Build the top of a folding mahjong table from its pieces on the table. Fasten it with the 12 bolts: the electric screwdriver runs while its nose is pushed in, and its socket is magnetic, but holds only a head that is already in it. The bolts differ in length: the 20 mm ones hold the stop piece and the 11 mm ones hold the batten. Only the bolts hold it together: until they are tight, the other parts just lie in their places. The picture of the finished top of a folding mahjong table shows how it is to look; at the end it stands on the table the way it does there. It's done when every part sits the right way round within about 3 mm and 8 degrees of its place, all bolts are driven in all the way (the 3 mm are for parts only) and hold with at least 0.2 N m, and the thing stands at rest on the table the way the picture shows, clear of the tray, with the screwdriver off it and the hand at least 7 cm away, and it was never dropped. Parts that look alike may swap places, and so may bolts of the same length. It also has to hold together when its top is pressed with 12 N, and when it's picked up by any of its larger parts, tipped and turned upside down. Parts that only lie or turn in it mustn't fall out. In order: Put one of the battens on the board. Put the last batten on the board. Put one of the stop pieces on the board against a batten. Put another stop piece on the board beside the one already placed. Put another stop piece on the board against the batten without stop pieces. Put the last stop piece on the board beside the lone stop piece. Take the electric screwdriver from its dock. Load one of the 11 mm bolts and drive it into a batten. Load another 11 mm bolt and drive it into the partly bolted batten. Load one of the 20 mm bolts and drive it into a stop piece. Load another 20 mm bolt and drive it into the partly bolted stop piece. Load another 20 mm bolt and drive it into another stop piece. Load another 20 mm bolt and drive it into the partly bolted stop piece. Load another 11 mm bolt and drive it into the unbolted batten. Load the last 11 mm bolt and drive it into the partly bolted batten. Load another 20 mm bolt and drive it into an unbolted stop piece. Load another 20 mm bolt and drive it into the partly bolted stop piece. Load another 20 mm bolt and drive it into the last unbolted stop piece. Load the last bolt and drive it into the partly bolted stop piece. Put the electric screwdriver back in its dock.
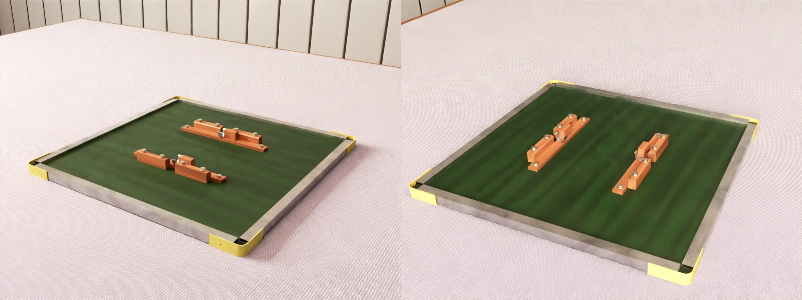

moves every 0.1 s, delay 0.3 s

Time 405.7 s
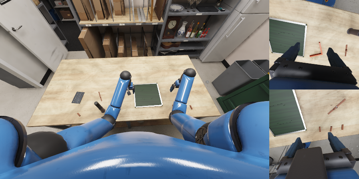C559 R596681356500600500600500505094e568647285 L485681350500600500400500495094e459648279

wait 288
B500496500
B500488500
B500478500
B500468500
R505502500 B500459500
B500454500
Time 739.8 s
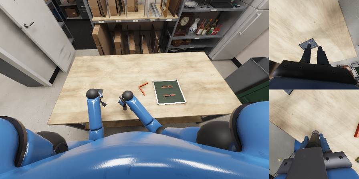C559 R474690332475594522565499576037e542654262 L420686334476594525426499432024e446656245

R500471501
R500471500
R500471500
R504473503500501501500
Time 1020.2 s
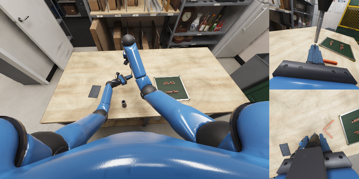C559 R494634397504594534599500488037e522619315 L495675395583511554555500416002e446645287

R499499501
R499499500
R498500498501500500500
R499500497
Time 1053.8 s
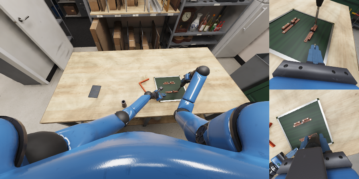C559 R613668372504594534599500488037e575645288 L576701354580553528533501406002e480640282

R500498496
R502498498
R503498500
R502499502
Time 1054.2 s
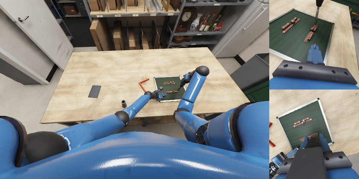C559 R613668371504594534599500488037e575645287 L576702354580553528533501406002e480640282

R499499502
R497498501
R497498500
R497499498
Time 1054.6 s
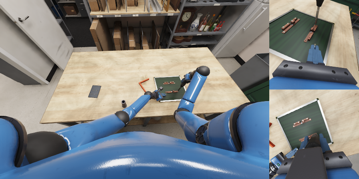C559 R614668372504594534599500488037e575644288 L576702354580553528533501406002e480640282

R499499497
R501498497
R503499498
R503499501
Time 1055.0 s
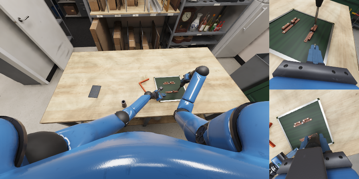C559 R613668372504594534599500488037e575645287 L576701354580553528533501406002e480640282

R501499501
R498498500
R498499500
R499500500
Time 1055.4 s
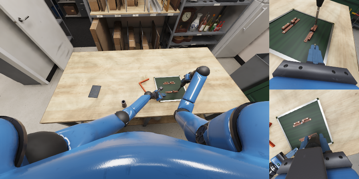C559 R614668372504594534599500488037e575645288 L576701354580553528533501406002e480640282

hold
hold
hold
hold
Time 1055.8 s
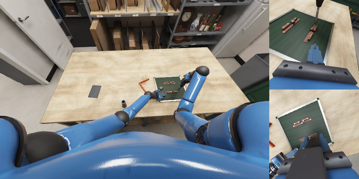C559 R613669372504594534599500488037e575645287 L576701354580553528533501406002e480640282

hold
hold
hold
hold
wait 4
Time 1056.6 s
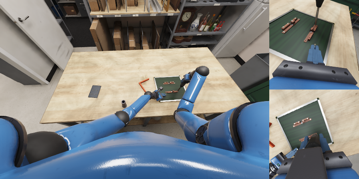C559 R613669372504594534599500488037e575645287 L576702354580553528533501406002e480640282

hold
hold
hold
hold
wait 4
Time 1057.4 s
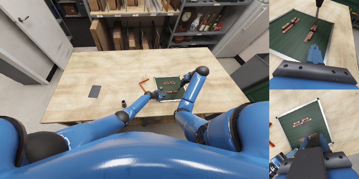C559 R613669372504594534599500488037e575645287 L576702354580553528533501406002e480640282

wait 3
R500499499
hold
R501499500
hold
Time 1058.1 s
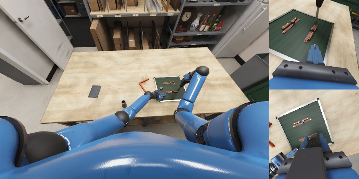C559 R613669372504594534599500488037e575645287 L576702354580553528533501406002e480640282

R499499500
R498499500
R498498499
hold
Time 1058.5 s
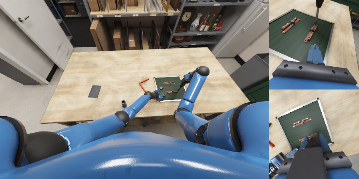C559 R613669372504594533599500488037e575645287 L576702354580553528533501406002e480640282

R500498498
R501498498
R501498499
R501498501
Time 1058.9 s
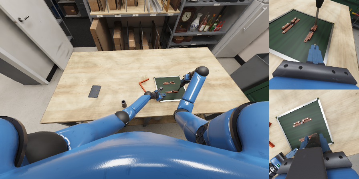C559 R613669372505594534599499488037e575645287 L576702354580553528533501406002e480640282

R500499501
R499499500
hold
hold
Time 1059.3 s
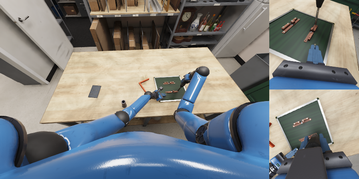C559 R613669372504594534599500488037e575645287 L576702354580553528533501406002e480640282

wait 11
R499499499 L500501500
L500504500
L500506500
R500500500 L499507500
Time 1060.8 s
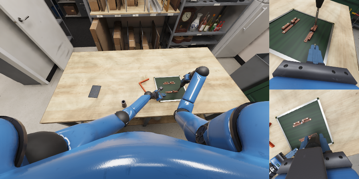C559 R613669372504594534599500488037e575645287 L576702354580553528533501406002e480640282

R500501500 L499506500
R499501499 L500504500
R499502499 L500503500
R500503500 L500505499
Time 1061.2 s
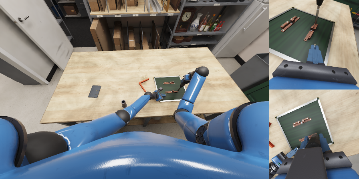C559 R613670372504594534599500488037e575645287 L576704354580553528533501406002e481638284

R500504500
R500504501
R500504501
R500504501
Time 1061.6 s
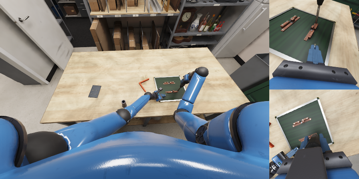C559 R613670372505594534599499488037e575645287 L577705355580552529533501406002e483637286

hold
hold
hold
R500504501
